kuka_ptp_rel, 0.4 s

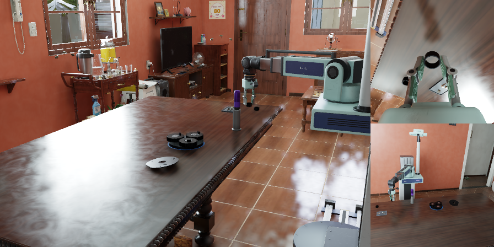R joints 29 88 55 64 0 -88 22, 555 -284 92, 0 -1 -100, 78 63 -1, 33. Torso joints 605. Base. Camera -27 1755 578, 42 -86 -28, -90 -43 -2

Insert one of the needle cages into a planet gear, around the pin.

PTP_REL {A1 -7.27, A2 1.63, A3 11.9, A4 11.8, A5 -0.56, A6 -2.20, A7 6.82}
GRIP(24.4)
